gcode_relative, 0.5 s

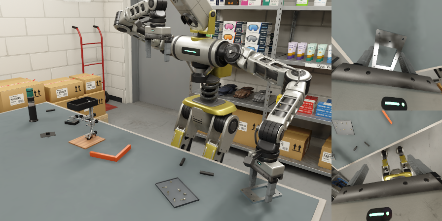R 340 30 418, -1 0 -100, 0 -100 0, 110. L 355 571 59, 0 -3 -100, -32 -95 2, 69. Base. Camera 1102 949 595, -63 -71 -33, -75 66 2

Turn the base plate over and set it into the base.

T2 G91 G1 X9.8 Y-90.6 Z44.4 A-13.7 B-0.6 C-1.6 S58.7
